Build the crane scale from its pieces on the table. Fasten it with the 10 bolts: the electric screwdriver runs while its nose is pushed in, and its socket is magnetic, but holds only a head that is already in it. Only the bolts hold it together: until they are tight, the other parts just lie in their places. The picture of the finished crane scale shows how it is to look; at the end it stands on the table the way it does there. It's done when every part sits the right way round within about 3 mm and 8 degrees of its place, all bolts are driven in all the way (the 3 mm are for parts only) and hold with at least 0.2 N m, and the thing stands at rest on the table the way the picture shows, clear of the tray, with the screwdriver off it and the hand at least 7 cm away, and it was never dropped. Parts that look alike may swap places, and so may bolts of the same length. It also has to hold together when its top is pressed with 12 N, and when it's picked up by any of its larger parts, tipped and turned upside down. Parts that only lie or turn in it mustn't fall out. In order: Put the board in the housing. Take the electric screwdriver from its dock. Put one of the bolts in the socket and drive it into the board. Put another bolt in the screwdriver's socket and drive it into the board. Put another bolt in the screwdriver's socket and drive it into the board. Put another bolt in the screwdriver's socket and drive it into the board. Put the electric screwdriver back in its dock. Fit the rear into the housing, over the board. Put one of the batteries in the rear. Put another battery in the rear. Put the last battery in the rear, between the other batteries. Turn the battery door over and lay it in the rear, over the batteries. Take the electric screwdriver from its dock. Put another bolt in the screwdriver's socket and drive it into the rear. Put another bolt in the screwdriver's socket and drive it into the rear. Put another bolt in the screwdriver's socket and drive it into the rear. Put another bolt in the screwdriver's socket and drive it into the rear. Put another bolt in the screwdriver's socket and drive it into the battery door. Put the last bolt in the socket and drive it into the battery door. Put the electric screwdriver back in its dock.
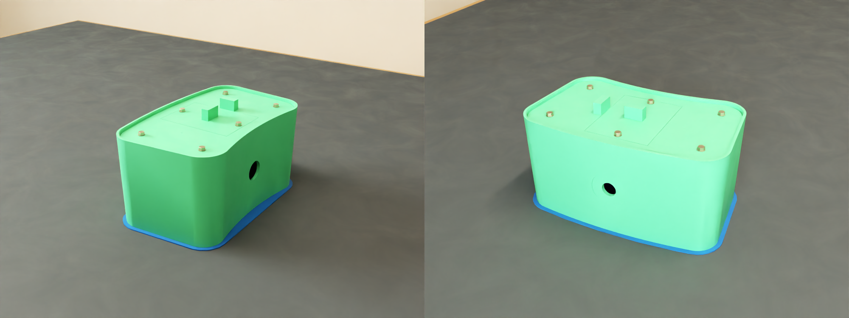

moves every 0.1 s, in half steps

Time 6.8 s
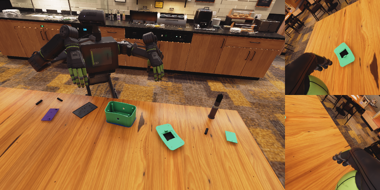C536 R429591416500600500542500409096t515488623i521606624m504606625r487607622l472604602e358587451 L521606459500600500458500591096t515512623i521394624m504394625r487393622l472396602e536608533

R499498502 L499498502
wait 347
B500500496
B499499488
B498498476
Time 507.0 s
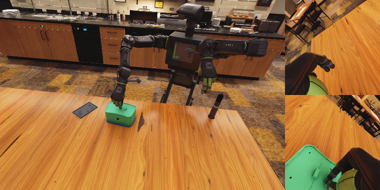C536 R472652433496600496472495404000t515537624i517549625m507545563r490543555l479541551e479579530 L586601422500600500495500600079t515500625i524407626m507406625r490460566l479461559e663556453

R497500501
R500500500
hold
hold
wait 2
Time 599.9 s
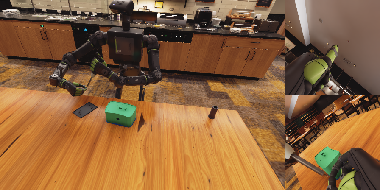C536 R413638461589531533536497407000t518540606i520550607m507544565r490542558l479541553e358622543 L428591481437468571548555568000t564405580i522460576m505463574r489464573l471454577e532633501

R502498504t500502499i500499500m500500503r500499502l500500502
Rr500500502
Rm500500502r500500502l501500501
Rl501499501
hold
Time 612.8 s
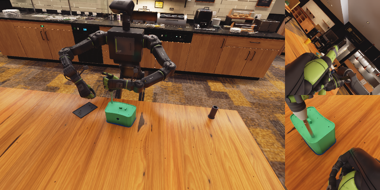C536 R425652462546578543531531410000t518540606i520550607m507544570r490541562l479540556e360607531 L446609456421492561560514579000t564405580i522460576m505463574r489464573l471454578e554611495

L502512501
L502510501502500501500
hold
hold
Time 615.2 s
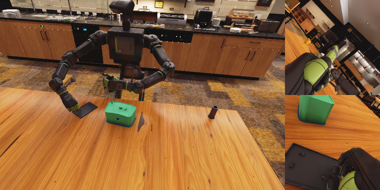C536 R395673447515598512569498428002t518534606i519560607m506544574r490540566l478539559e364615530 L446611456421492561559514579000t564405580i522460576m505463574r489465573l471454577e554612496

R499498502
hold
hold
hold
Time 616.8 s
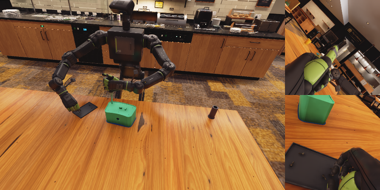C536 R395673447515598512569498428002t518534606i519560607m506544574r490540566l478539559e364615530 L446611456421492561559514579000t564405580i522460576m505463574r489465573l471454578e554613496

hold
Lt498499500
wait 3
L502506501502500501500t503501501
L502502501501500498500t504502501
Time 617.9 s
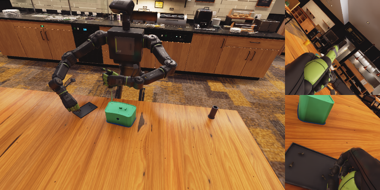C536 R395673447515598512569498428002t518534606i519560607m506544574r490540566l478539559e364615531 L446603455421493561560513579000t565405580i522460576m505464574r489465573l471454578e555607494

L501488505
hold
hold
hold
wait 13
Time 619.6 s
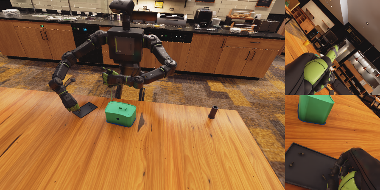C536 R395673447515598512569498428002t518534606i519560607m506544574r490540566l478539559e364615531 L446601455421492561559514579000t565405580i522460576m505464573r489465573l471454578e556607494

R505498503
R507502504499502502500
R509504505
R509504505500502500500
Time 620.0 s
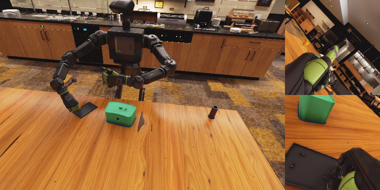C536 R396674447514598512569498427002t518534606i519560607m506544574r490540566l478539559e363616531 L446601456421492561559514579000t565405580i522460576m505464573r489465573l471454578e556607494

R511504504
R511504504500502500500
R508504502
R503506502
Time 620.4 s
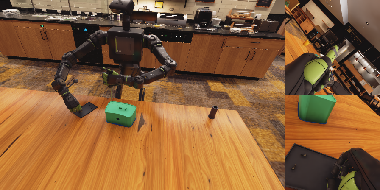C536 R397676448515598512568499426002t518534606i519560607m506544574r490540566l478539559e363616532 L446601455421492561559514579000t565405580i522460576m505464573r489465573l471454578e556607494

R502508501
R502508501
R501508503
R501506503
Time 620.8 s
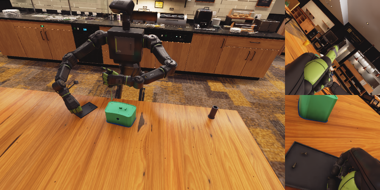C536 R397678448515598512568499427002t518534606i519560607m506544574r490540566l478539559e364618531 L446602455421492561559514579000t565405580i522460576m505464573r489465573l471454578e556607494

R501506503
R499504502
R500504500
R502506501
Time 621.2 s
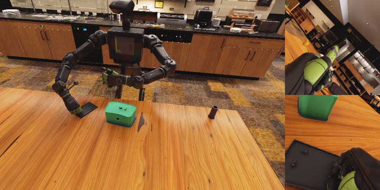C536 R397680447515598511568498426002t518534606i519560607m506544574r490540566l478539559e365618531 L446601456421492561559514579000t565405580i522460576m505464573r489465573l471454578e556607494

R501496503
hold
hold
hold
hold
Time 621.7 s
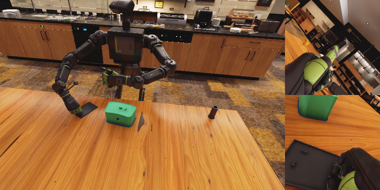C536 R397679447515598512568499427002t518534606i519560607m506544574r490540566l478539559e365618531 L446602455421492561559514579000t565405580i522460576m505464573r489465573l471454578e556607494

hold
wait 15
Rt500505500i500496500
R503498502
Ri500495500
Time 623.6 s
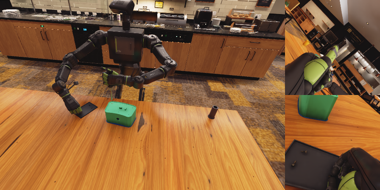C536 R397679447515598512568498426000t518538606i519557608m506544574r490540566l478539559e365618531 L446601455421492561559514579000t565405580i522460576m505464573r489465573l471454578e556607494

Ri501495500
hold
Rt500502500i501496500
R501498503t500503500
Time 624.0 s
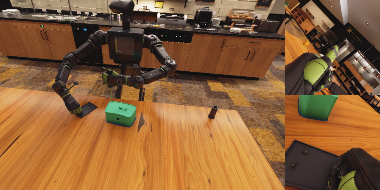C536 R397679447515598512568498427000t518539606i520553608m506544574r490540566l478539559e365618531 L446601455421492561559514579000t565405580i522460576m505464573r489465573l471454578e556607494

R501500503t500499500i500499500
R501502503t500500499i500499499m500500498r500500498l501500499
Rm500500497r500500497l501500498
hold
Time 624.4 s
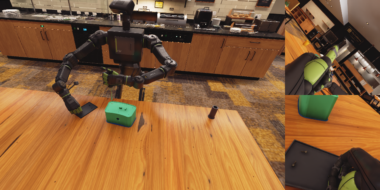C536 R397680447515598511568498427000t518539606i520552608m506544572r490540564l479539558e365618531 L446601455421492561559514579000t565405580i522460576m505464573r489465573l471454578e556607494

Rm500500498r500500498
Rl500501499
Rm500500499
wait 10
R501500503
R501496503
R501490503
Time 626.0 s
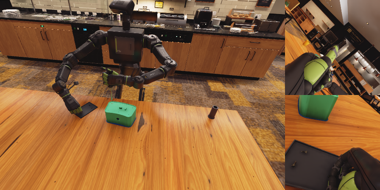C536 R397679448515598512568499427000t518539606i520552608m506544571r490540563l479540557e365618531 L446602455421492561559514579000t565405580i522460576m505464573r489465573l471454578e556607494

R501484503i500498499
R501482503
hold
hold
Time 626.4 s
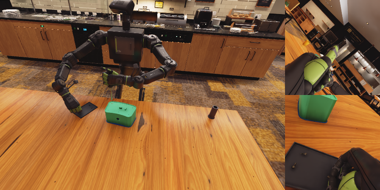C536 R397677448515598512568499427000t518539606i519552608m506544571r490540563l479540557e364617532 L446601455421492561559514579000t565405580i522460576m505464573r489465573l471454578e556607494

hold
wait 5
R503480502 L495492513497502505500
R503454502501502498500 L483488529494502515500
R503444506511506486500 L473482542491504523500
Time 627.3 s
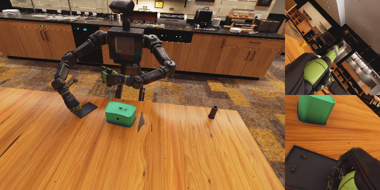C536 R398673448515598512567498426000t518539606i519552608m506544570r490540563l479540557e363616532 L444600458422489562559519578000t565405580i522460576m505464573r489465573l471454578e554610495

R507450511525514466500 L470478547489504526500
R510462515530520453500 L467478548489504526500
R510474518532520449500 L465480547491506527500
R508478521533520448500 L467478548490506529500
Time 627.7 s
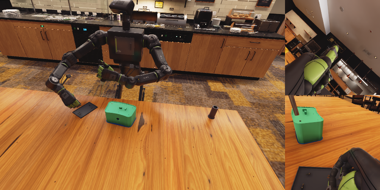C536 R400664451547584527556495417000t518539606i519552608m506544570r490540563l479540557e364617531 L437596468428478566557536574000t565405580i522460575m505464573r489465573l471454578e547621497

R510480522532522447500 L469478549488504528500
R513482522532522447500 L471478545489504526500
R515480523532520447500 L476478541491504523500
R515480523529520447500e501530522 L484484528495504516500
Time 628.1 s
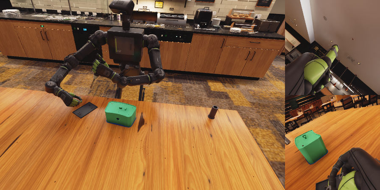C536 R404659456580550533540497408000t518539606i519552608m506544570r490540563l479540557e366623534 L430591478435469570550552569000t565405580i522460575m505464573r489465573l471454578e536629499

R514482520526522448500 L496492514498502508500
R511486516521516461500
L503496502
hold
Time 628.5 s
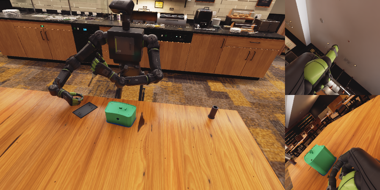C536 R406655458593521529529501404000t518539606i519552608m506544570r490540563l479540557e365629540 L430591479437467570549554569000t565405580i522460575m505464573r489465573l471454578e534630500

R502498501500500500500
hold
hold
hold
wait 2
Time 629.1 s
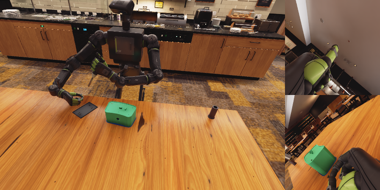C536 R406655458594521529529501404000t518539606i519552608m506544570r490540563l479540557e365629539 L429591479437468570549554569000t565405580i522460575m505464573r489465573l471454578e534630500

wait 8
R503496502t500502500
R510484503494506506500t500504498i500496497m500500499r500501499
R518468506489512514500t501508497i501493496m500500497r500501498l500500498
R521458508488516521500t501509495i502491494r500500497
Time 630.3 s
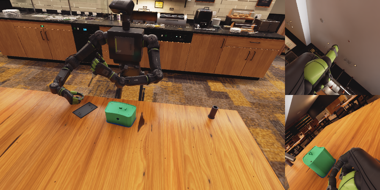C536 R408653458593527524525499403000t518539606i519552608m506544569r490541562l479540556e361628544 L429591479437467570549554569000t565405580i522460575m505464573r489465573l471454578e534630500

R523456509488518521500m500500497r499500497l500500498
R523456509488518521500m500500497r499500497l500501498e459470541
R523456509486518520500m500500497l500501498
R523458509486518520500m500500497r500501497l500501498
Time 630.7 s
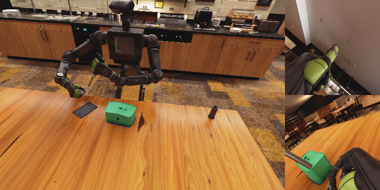C536 R412644459590543508512492401000t518540606i519552608m506544565r490541559l478541553e352622554 L429591479437468570549554569000t565405580i522460575m505464573r489465573l471454578e534630500

R521462508489516519500m500501498l500501498
R515472506491510511500m500501498
R507488504r500501499
hold
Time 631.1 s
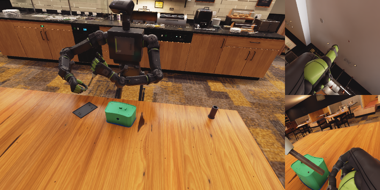C536 R415639460586551498505486401000t518540606i519552608m506545563r490542557l478542551e349617557 L430590479437468570549554569000t565405580i522460575m505464573r489465573l471454578e534630500

Rr500501499
hold
hold
hold
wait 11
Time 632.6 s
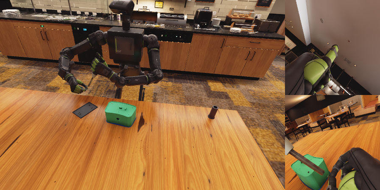C536 R415639460586551498505487401000t518540606i519552608m506545563r490543556l478542551e349617557 L429591479437468570549554569000t565405580i522460575m505464573r489465573l471454578e534630500

R503496502502502501500
R507490504508504498500
R510484506517508494500
R509486505515506495500
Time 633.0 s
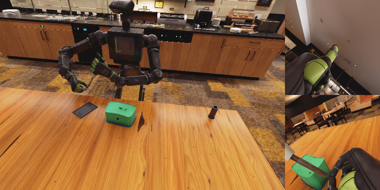C536 R416637460587549499501495400000t518540606i519552608m506545563r490543556l478542551e348614557 L429591479437468570549554569000t565405580i522460575m505464573r489465573l471454578e534630500

R507486504
R504490505
R500492504
R500494504499498497500
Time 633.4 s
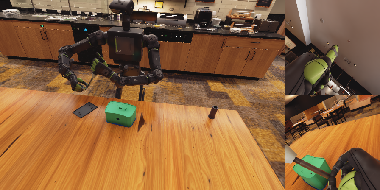C536 R416636461588548499501496400000t518540606i519552608m506545563r490543556l478542551e347613557 L429590479437468570549554569000t565405580i522460575m505464573r489465573l471454578e534630499

R500494504497498494500
R501496503494496487500
R504498500491492481500
R505500499490490478500
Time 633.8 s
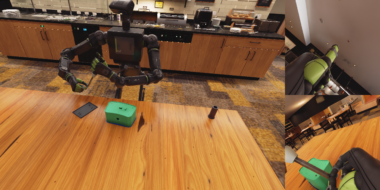C536 R416635461592540501504491400000t518540606i519552608m506545563r490543556l478542551e349619557 L429590479437467570549554569000t565405580i522460575m505464573r489465573l471454578e534630500

R505500499490490478500e525542494
R504498500493494484500
hold
hold
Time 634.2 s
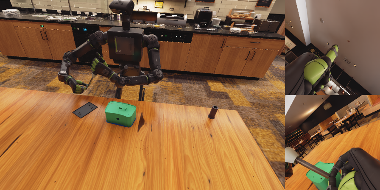C536 R417635461596529503508486401000t518540606i519552608m506545563r490543556l478542551e353625557 L429590479437468570549554569000t565405580i522460575m505464573r489465573l471454578e534630500

hold
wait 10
Rt500506497i501494496
R501498503t501504498i501495497
R499502502t501503498i501496497
